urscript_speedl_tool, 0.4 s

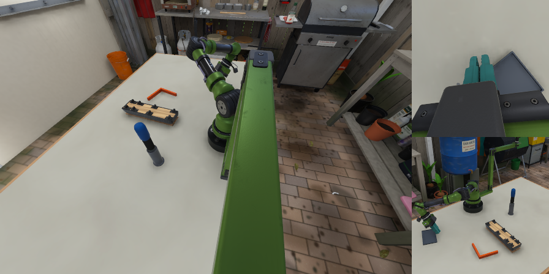R 56 495 851, -51 84 -20, -41 -4 91, 6. Camera 540, 0 78 62, 100 0 0

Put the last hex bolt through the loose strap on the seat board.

speedl(in_tool([0.174, -0.061, 0.059, 0.29, -0.23, -0.69]), a=5)
rq_move(243)
